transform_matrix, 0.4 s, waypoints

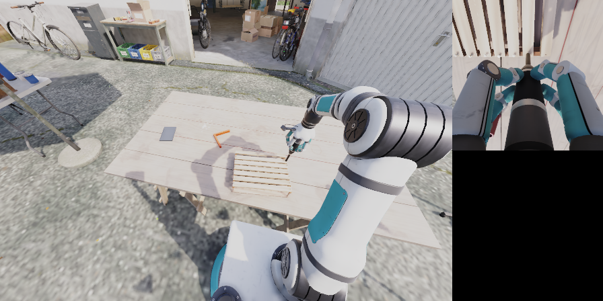R 598 -35 970, -2 4 -100, 68 -73 -4, 29, tips 0 -22 145, 22 -9 145, 15 18 145, -11 19 144, -20 -5 145. Base. Head 13 51. Camera 15 204 1578, 61 14 -78, 22 -97 0
matrix: 0.731 0.682 -0.019 0.598 0.683 -0.730 0.038 -0.035 0.012 -0.041 -0.999 0.970; gripper: 0.029; thumb: 0.000 -0.022 0.145; index: 0.022 -0.009 0.145; middle: 0.015 0.018 0.145; ring: -0.011 0.019 0.144; little: -0.020 -0.005 0.145
base: 0.000 0.000 0.000
head: 0.224 0.893

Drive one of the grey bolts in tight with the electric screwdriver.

matrix: 0.735 0.678 -0.015 0.599 0.678 -0.734 0.037 -0.035 0.014 -0.037 -0.999 0.967; gripper: 0.014; thumb: 0.001 0.005 0.127; index: -0.015 0.007 0.114; middle: -0.013 -0.012 0.111; ring: 0.011 -0.011 0.115; little: 0.014 0.003 0.119
